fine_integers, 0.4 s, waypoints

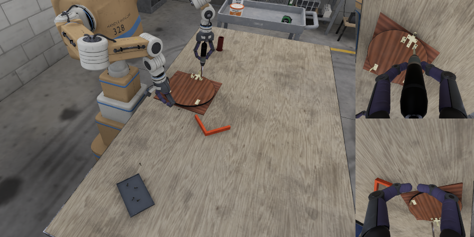R 431 -252 122, 15 10 -98, -89 45 -9, 9, tips 0 -13 130, 0 12 130. L 487 127 172, 2 -3 -100, 87 50 0, 24, tips 0 20 146, 0 -21 146. Base. Camera 756 -962 824, -25 65 -71, 93 36 1
43070,-25226,12204,-15629,25108,88,887,0,-1331,13000,0,1216,13049,48663,12683,17226,15600,26944,-229,2356,0,1954,14567,0,-2062,14578,0,0,0

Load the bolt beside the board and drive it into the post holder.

43037,-25243,12177,-15632,25114,77,927,0,-1294,13018,0,1279,13108,48518,12642,18130,15610,26951,-233,876,0,-526,13382,0,1377,12847,-3,-2,0
